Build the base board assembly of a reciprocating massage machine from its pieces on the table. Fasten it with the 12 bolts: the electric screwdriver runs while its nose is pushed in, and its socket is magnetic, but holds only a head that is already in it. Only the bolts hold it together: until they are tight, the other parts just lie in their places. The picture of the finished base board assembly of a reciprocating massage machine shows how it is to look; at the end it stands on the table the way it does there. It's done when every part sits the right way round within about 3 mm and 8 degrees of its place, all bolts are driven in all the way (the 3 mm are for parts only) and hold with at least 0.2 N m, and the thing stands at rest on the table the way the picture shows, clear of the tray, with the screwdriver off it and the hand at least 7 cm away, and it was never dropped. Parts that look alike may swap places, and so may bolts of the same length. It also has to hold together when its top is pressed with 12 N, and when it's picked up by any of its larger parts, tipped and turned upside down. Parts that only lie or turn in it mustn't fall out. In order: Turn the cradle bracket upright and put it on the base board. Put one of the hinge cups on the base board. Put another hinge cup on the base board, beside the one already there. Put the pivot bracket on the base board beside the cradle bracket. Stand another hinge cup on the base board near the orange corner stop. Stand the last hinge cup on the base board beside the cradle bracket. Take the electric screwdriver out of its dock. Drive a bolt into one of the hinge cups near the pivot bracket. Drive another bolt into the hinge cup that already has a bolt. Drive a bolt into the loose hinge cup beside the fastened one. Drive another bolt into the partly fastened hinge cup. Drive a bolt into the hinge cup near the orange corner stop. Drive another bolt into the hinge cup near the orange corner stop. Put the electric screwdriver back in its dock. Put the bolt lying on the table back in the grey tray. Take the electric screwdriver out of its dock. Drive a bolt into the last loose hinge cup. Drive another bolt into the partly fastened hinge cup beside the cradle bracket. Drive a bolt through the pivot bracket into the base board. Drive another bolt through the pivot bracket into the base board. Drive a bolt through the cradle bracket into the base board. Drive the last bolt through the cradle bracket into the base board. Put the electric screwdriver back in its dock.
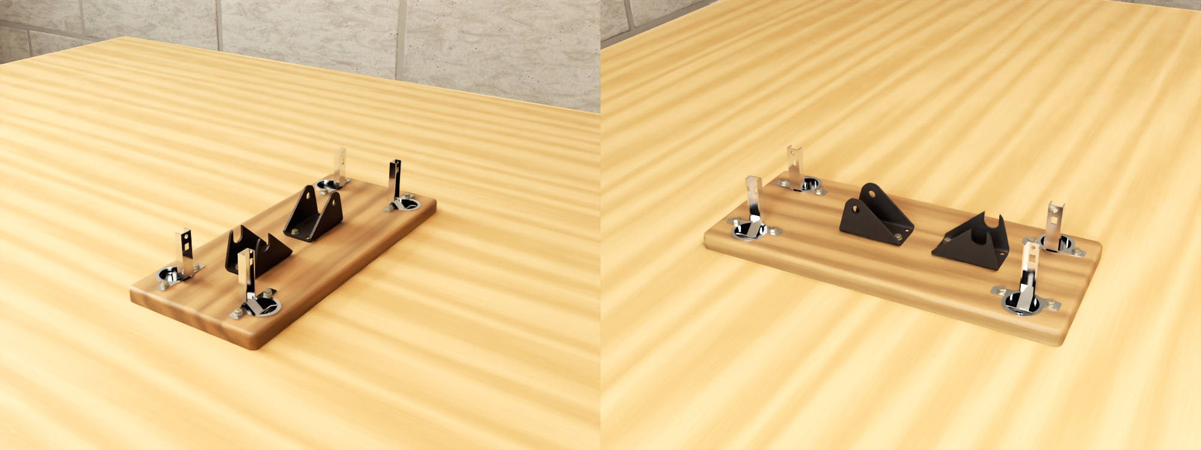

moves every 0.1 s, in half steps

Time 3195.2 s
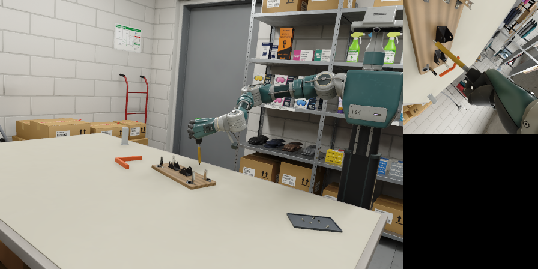C511 R491561585443514581425532442000t535564603i520538568m506536568r491532565l479530563e565518631

R443492576492514497500i501508488
R443490576492512497500
R443490576494510496500r500509487l500509485
R441492577494508496500
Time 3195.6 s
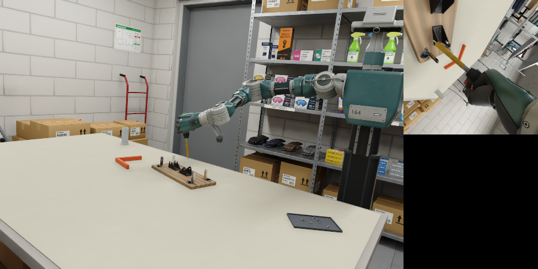C511 R478560602452519586420531448000t535564603i520538568m506536568r491532565l479530563e566512635

R441492575497508497500
R440490573497506497500
R446494567497504497500
R455500558497504499500l499509485
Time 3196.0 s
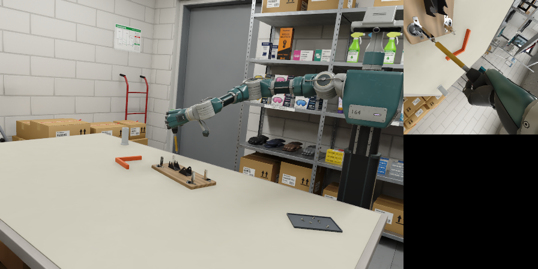C511 R466559616456521587419532452000t535564603i520538568m506536568r491532565l479530563e566510636

R468514542495504498500r499509487
R485532526495506498500i502508489m499507490
R497542514497508497500
R503546507496508495500
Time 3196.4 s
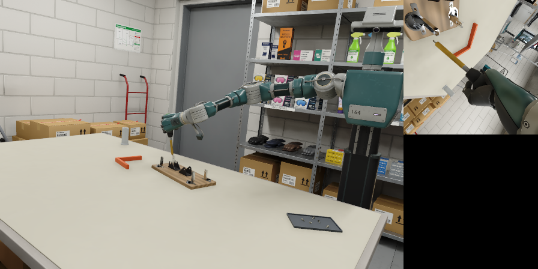C511 R461567623462524589416532456000t535564603i520538568m505536568r491532565l479530563e565515633

R506540504496508495500
R506528504497506497500
R505514502m500507490
Ri501508489r498509487
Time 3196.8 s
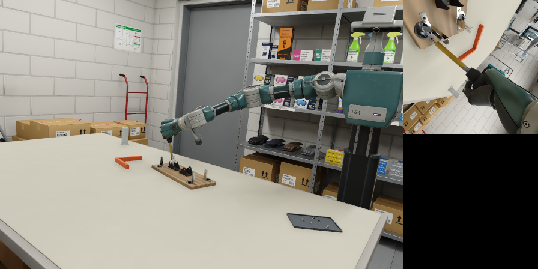C511 R462573624466526590416533458000t535564603i520538568m505536568r491532565l479530563e565520630

R504498500498500501500
hold
hold
hold
Ri500508488
Rr499509487
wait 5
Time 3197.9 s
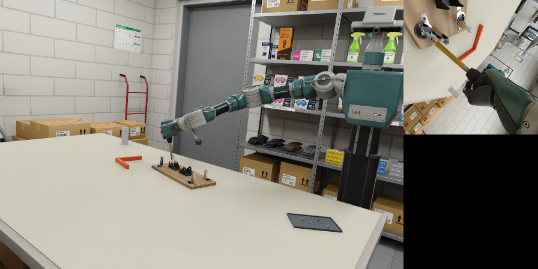C511 R462573624466526590415533458000t535564603i520538568m505536568r491532565l479530563e565520630

hold
Ri501508488
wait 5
Rr500509487
hold
hold
Ri502508489
Rr499509487
hold
